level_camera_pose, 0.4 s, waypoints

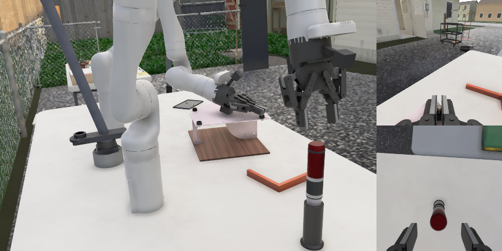R 230 224 675, 9 97 -21, -93 0 -37, 60. L 201 354 1171, 82 31 -49, -51 -1 -86, 6. Camera 510, -2 32 95, 100 6 0
R558556419509597479407500463060 L550588543582531451449499414006

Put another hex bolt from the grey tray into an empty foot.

R558556419509598480407500462060 L550588543582531451449499414014
